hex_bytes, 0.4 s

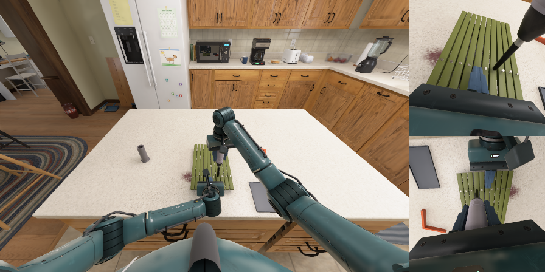R 67 452 408, 1 100 1, -98 1 -18, 34. L 26 584 386, 0 56 83, 100 0 0, 0. Base. Head 0 39. Camera 634, 0 63 78, 100 0 0

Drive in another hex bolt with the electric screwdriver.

8037FD815806806464FF4800800800800800800FFF800800800800800
